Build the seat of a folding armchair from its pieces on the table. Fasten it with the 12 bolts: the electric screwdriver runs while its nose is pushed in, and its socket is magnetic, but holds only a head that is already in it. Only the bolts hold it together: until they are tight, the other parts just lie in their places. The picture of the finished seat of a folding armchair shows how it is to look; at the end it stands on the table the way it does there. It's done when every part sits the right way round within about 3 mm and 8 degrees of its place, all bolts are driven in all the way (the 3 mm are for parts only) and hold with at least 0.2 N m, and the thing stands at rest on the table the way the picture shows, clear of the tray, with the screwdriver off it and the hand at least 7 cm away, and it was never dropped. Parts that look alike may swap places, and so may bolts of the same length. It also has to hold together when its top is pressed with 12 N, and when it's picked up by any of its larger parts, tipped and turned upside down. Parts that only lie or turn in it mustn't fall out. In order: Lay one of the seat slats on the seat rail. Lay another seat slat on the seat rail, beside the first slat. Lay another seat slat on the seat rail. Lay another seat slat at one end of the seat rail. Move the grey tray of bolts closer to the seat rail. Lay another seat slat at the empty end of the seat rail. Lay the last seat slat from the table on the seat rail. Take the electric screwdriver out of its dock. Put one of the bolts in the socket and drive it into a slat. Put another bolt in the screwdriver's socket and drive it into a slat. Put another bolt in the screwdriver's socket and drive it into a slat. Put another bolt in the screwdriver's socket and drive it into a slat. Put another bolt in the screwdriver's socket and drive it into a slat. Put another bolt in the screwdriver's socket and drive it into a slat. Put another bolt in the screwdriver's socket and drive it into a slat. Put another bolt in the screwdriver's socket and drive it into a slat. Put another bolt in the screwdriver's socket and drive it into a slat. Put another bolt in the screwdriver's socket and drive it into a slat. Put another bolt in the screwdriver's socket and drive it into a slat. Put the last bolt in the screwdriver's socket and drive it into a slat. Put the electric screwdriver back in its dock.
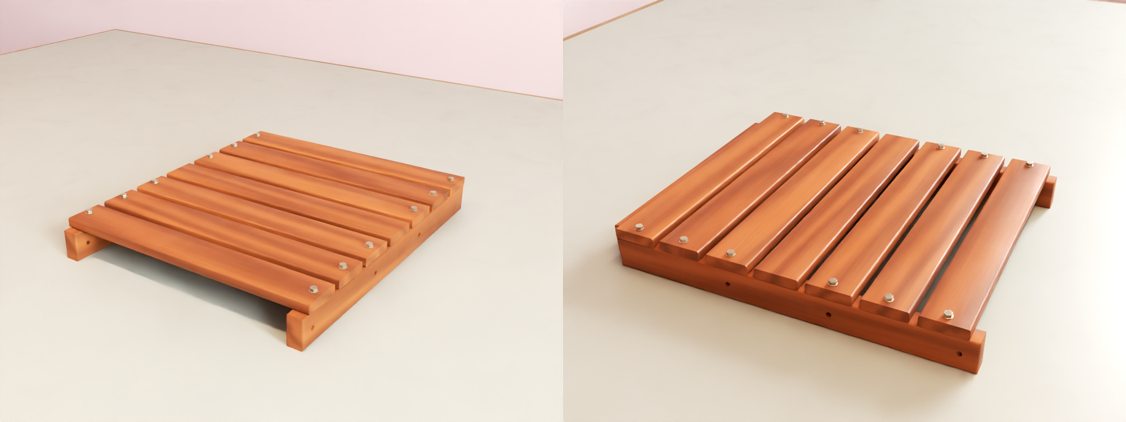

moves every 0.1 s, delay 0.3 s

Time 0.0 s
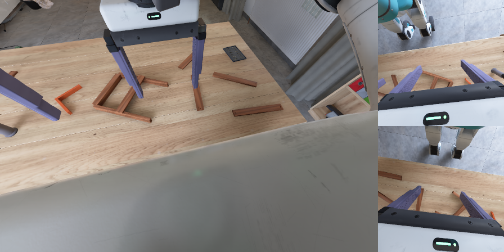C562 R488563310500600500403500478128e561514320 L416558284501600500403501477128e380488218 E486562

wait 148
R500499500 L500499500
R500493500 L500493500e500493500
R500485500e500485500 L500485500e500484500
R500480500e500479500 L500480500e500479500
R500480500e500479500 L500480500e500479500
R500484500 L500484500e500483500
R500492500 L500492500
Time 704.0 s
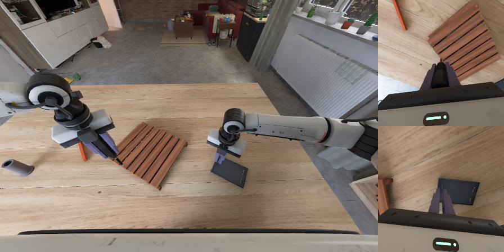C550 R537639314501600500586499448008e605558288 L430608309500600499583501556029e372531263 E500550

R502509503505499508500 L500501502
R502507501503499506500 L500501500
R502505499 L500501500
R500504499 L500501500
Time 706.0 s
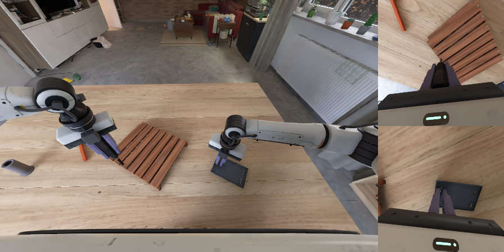C550 R539645314500600500586501450008e606561286 L430611311500600499583501556029e372532264 E500550

hold
hold
hold
hold
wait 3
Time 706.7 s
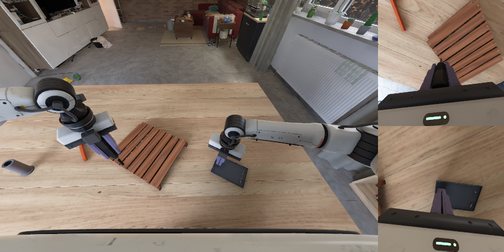C550 R539645315500600500586500450002e606561287 L430612311500600499583501556029e372532264 E500550

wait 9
R500498499
R500491499 L500500500
R499481500 L500502500
R495472500 L500503500
R489465501 L500503500
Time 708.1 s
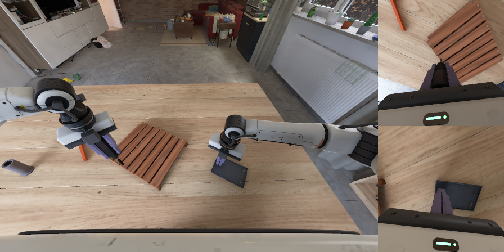C550 R539645314500600500586500450002e606561286 L430612311500600499583501556029e372532264 E500550

R481461501499499500500 L500503500e500497500
R473461501499495502500 L500505500
R465468500500485507500 L500505500
R460477498500475513500 L500505499
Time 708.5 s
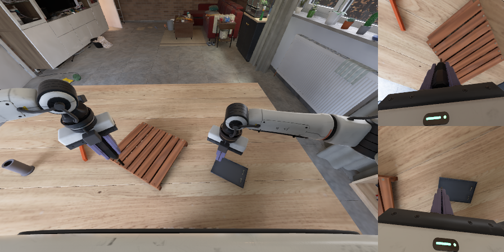C550 R536631315500600501587501450002e606557288 L430613311500600499583501556029e372533265 E500550

R459491497500468518500e499503500 L500505499
R460501497502463521500
R459503497505462523500 L499505500
R459502497509464524500
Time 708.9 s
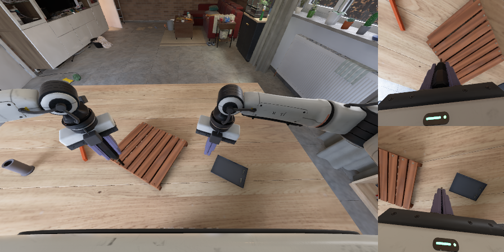C550 R520619315486599498596513476002e600553293 L430613311500600499583501556029e372532265 E500550

R459501498512466525500
R460499500515467526500
R460497502519470526500
R460495504522473526500 L500505500
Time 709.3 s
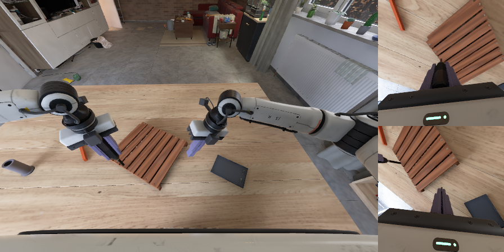C550 R501620314456589491583544533002e600559292 L430614311500600498583501556029e372532265 E500550

R462494506526476526500
R464493508529479527500
R464491510532483526500 L499505500
R464494511532487524500
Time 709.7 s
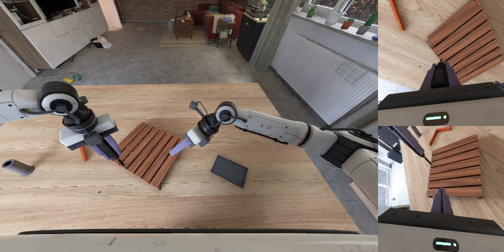C550 R483618316429570489538551577002e598569288 L430614311500600498583501556029e372532265 E500550

R464507510528491520500
R465522509521494514500
R469534506511497507500 L499505500
R472538503504500502500
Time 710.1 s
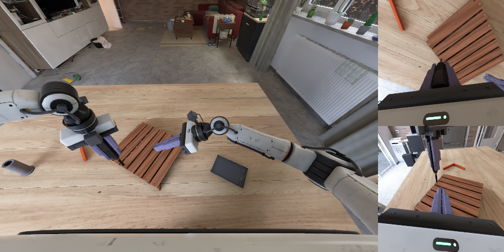C550 R467615320409542496503515599002e592583282 L430614311500600498583501556029e372532265 E500550

R473531501 L499505500
R475521500
R483514500 L499505500
R492509500
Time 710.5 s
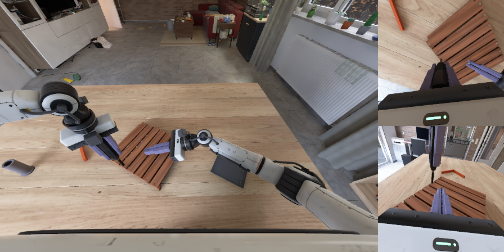C550 R453629322406533498498500600002e577595277 L430614311500600498583501556029e372532265 E500550

R497506500
R499505500 L499505500
R500505500
R501507500
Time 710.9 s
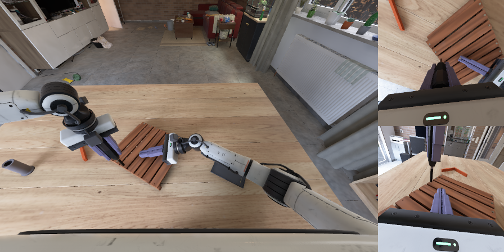C550 R447634322406534499499500600002e568597276 L429614311500600498583501556029e372532265 E500550

L499505500
hold
hold
L499505500
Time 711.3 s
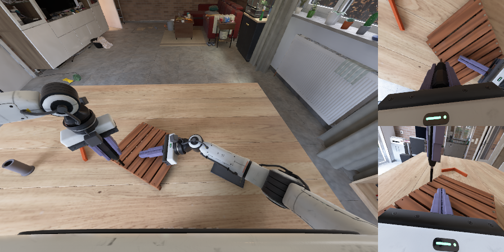C550 R446634323405532499499500600002e567598276 L429614311500600499583501556029e372532265 E500550

hold
hold
L499505500
L499506500
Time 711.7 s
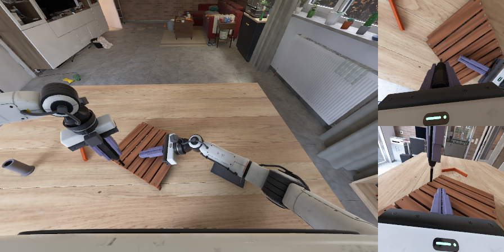C550 R446634323405532499499500600002e567598276 L429615311500600499583501556029e372532265 E500550

hold
hold
hold
hold
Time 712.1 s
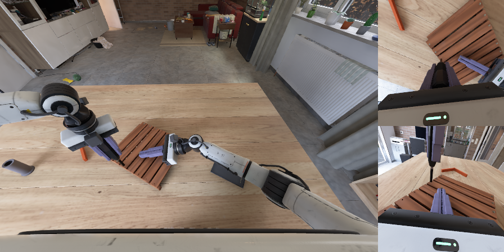C550 R446634323405532499499500600002e567598276 L429615311500600499583501556029e372532265 E500550

hold
hold
L499506500
hold
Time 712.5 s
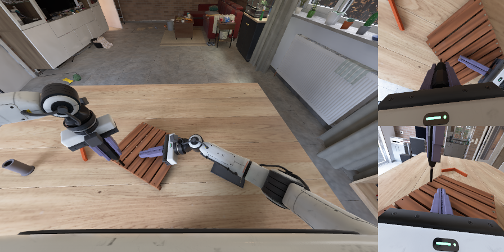C550 R446634323405532499499500600002e567598276 L429615311500600499583501556029e372532265 E500550

hold
hold
hold
hold
